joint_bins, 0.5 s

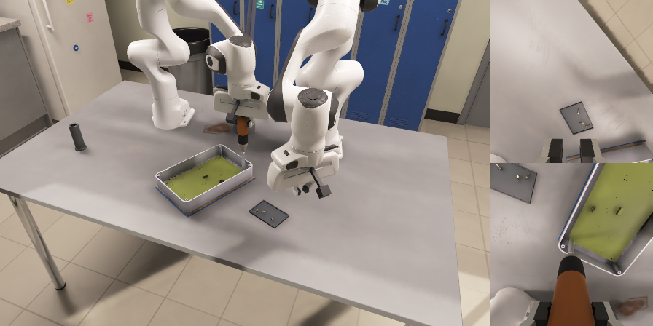R joints 29 8 33 124 -5 49 65, 328 125 243, -1 1 -100, 0 -100 -1, 36. L joints -40 4 35 133 -3 44 43, 571 399 219, 0 0 -100, 71 -71 0, 16. Camera 1345 541 880, -75 -30 -59, -37 93 -1

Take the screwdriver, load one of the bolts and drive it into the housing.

128 128 128 128 128 128 128 1 128 128 128 128 128 128 128 50
